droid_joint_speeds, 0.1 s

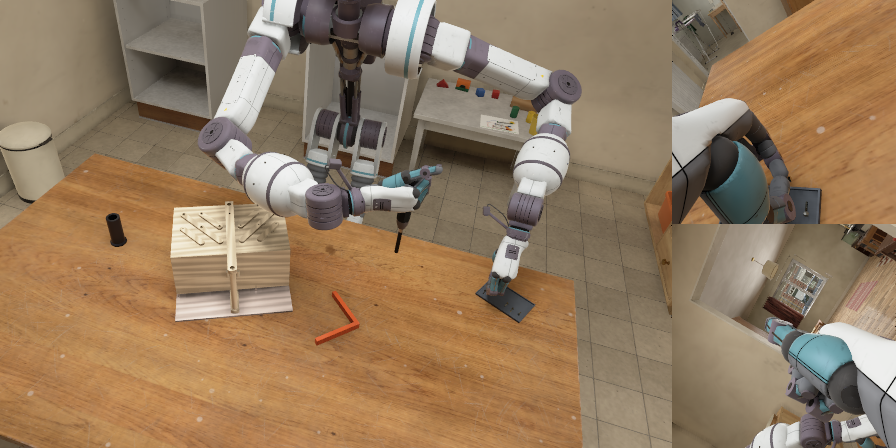R joints 77 4 -63 76 144 -58 12, 552 339 456, -91 40 11, 41 91 5, 0, tips 85 117 99, 32 51 85, 7 49 79. L joints -35 66 27 110 56 -33 19, 444 598 43, 0 -5 -100, -100 -6 0, 0, tips 24 -50 132, 28 -66 135, 9 -55 83. Torso joints 516. Base. Camera 1587 381 1150, -74 -17 -65, -29 95 8

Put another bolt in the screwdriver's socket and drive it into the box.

[0.00, 0.00, 0.00, 0.00, 0.00, 0.00, 0.00, 1.00, 0.000, 0.000, 0.000, 0.000, 0.000, 0.000, 0.000, 0.000, 0.000, 0.28, -0.08, -0.10, 0.13, -0.05, -0.19, 0.44, 1.00, 0.000, 0.000, 0.000, 0.000, 0.000, 0.000, 0.000, 0.000, 0.000, 0.000, 0.000, 0.000, 0.00]
